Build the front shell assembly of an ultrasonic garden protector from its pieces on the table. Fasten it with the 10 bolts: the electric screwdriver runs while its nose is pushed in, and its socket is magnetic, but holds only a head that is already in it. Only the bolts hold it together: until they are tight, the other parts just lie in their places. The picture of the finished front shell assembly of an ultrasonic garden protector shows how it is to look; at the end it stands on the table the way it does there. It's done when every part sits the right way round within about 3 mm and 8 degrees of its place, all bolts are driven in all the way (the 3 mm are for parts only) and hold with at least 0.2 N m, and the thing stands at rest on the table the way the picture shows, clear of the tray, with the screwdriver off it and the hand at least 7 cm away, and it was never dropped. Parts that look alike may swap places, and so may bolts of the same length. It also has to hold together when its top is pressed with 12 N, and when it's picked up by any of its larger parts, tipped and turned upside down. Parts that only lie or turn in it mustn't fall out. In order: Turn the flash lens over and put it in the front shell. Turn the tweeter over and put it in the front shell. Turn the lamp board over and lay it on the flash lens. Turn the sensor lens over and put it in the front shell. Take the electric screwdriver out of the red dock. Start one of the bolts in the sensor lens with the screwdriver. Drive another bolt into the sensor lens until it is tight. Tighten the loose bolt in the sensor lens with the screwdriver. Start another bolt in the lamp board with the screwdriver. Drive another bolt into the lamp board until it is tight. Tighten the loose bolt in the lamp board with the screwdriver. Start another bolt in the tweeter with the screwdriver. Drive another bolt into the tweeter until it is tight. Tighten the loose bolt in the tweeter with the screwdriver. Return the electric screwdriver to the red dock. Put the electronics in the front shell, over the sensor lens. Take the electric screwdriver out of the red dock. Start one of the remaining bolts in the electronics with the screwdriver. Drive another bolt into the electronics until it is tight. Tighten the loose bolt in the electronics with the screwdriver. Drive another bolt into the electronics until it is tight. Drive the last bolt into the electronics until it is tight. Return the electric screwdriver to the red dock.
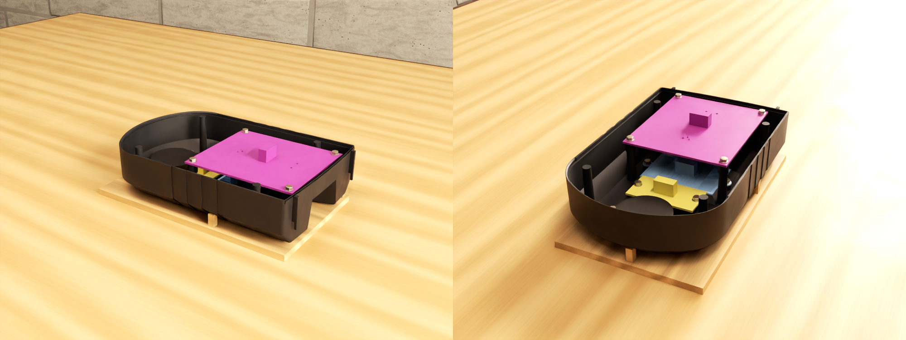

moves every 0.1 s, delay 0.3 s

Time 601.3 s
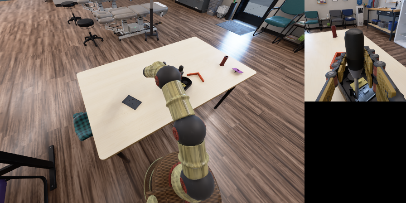C554 R556655434596520522522500402036e514583335

hold
hold
hold
hold
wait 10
R502496499
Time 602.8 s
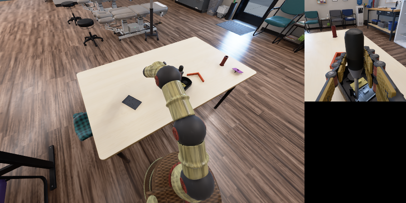C554 R556655434596520522522500402036e514583335

R502492499
R503490496
R505490492
R509493487
R512495485
R511498485
R508501489
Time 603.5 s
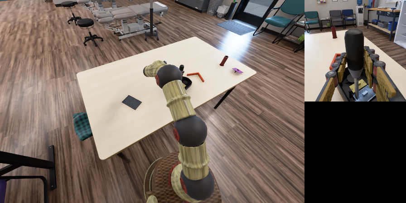C554 R557653433596520522522500403036e515580334

R504503493
R502504497
R501503499
R502501500
R503499500
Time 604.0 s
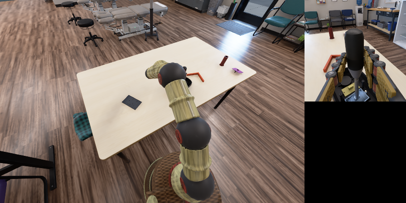C554 R561653428596520522522500402036e517577331

R503498500
R502498501
hold
R501496499
R501493498
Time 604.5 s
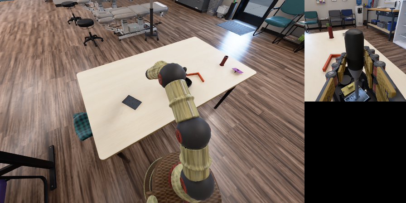C554 R561655428596520522522500402036e517577332

R501491498
R500491499
R500493499
R501495500
hold
